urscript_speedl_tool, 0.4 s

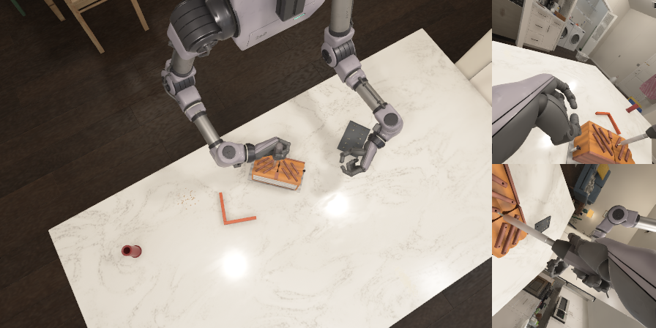R 148 1084 337, 84 21 -49, 49 6 87, 0, tips 63 97 79, 21 37 79, 5 30 64, -10 30 63, -28 42 73. L 335 1155 345, -91 41 -8, -15 -15 98, 1, tips 15 -35 109, 22 -58 110, 5 -44 74, -11 -40 66, -27 -38 60. Base. Camera 1358, 0 96 29, 100 0 0

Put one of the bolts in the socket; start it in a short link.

speedl(in_tool([0.012, -0.001, -0.001, 0.00, 0.00, 0.00]), a=5) # right
rq_move(255) # right
set_thumb([0.000, 0.000, 0.000]) # right
set_index([0.000, 0.000, 0.000]) # right
set_middle([0.000, 0.000, 0.000]) # right
set_ring([0.000, 0.000, 0.000]) # right
set_little([0.000, 0.000, 0.000]) # right
speedl(in_tool([0.000, 0.000, 0.000, 0.00, 0.00, 0.00]), a=5) # left
rq_move(252) # left
set_thumb([0.000, 0.000, 0.000]) # left
set_index([0.000, 0.000, 0.000]) # left
set_middle([0.000, 0.000, 0.000]) # left
set_ring([0.000, 0.000, 0.000]) # left
set_little([0.000, 0.000, 0.000]) # left
set_base([0.000, 0.000, 0.000])
